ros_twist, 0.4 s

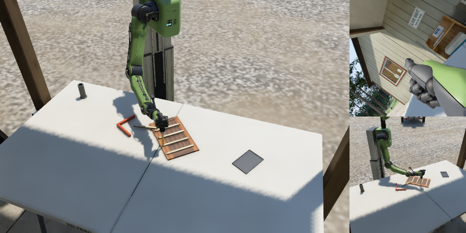R 641 -324 211, 80 59 12, 58 -81 12, 0, tips 54 100 78, 23 35 62, 5 31 58, -11 29 56. Base. Camera 1587 -925 1197, -64 41 -65, 55 84 -1

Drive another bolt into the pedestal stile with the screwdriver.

twist: {linear: {x: -0.004, y: 0.003, z: 0.003}, angular: {x: -0.02, y: 0.01, z: -0.01}}
gripper: {position: 0.000}
thumb: {thumb_x: 0.000, thumb_y: 0.000, thumb_z: 0.000}
index: {index_x: 0.000, index_y: 0.000, index_z: 0.000}
middle: {middle_x: 0.000, middle_y: 0.000, middle_z: 0.000}
ring: {ring_x: 0.000, ring_y: 0.000, ring_z: 0.000}
cmd_vel: {linear: {x: 0.000, y: 0.000}, angular: {z: 0.000}}
